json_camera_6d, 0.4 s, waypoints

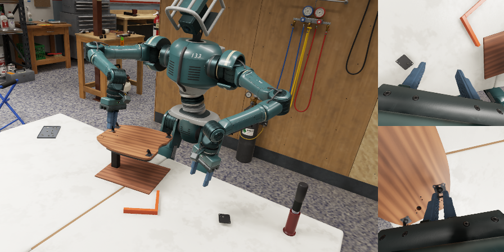R -329 -1 1268, -17 96 23, -48 12 -87, 11. L 40 195 1143, -22 85 48, -61 -50 61, 66. Base. Camera 808, 10 -91 -41
{"right": {"position": [-0.329, -0.001, 1.268], "rotation": [0.859, 0.255, -0.444, -0.483, 0.119, -0.867], "gripper": 0.011}, "left": {"position": [0.040, 0.195, 1.143], "rotation": [-0.760, 0.155, -0.631, -0.610, -0.504, 0.611], "gripper": 0.066}, "base": [0.000, 0.000, 0.000]}

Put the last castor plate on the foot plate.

{"right": {"position": [-0.365, 0.003, 1.296], "rotation": [0.874, 0.399, -0.277, -0.399, 0.265, -0.878], "gripper": 0.000}, "left": {"position": [0.103, 0.272, 1.146], "rotation": [-0.963, -0.024, -0.268, -0.228, -0.458, 0.859], "gripper": 0.066}, "base": [0.000, 0.000, 0.000]}
